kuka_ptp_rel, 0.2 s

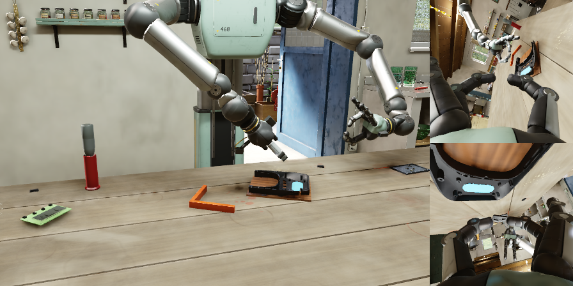R joints 81 29 -125 92 -14 20 -20, 466 28 875, -14 72 -68, -98 -1 19, 21, tips 0 -23 129, 23 83 143, 0 16 130, -23 82 143. L joints 42 62 -91 70 4 82 64, 440 281 933, 0 -100 0, -33 0 -95, 18, tips 0 19 129, 23 -102 129, 0 -17 130, -23 -103 129. Torso joints 829. Base. Camera 1482 -482 1211, -93 27 -26, 28 96 0

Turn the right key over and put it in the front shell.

R: PTP_REL {A1 2.74, A2 -5.02, A3 -1.21, A4 -1.67, A5 -5.42, A6 -1.58, A7 3.75}
R: GRIP(7.1)
L: PTP_REL {A1 0.03, A2 0.11, A3 0.01, A4 0.10, A5 0.00, A6 0.02, A7 0.01}
L: GRIP(18.5)
SET_torso({t1 -0.8})
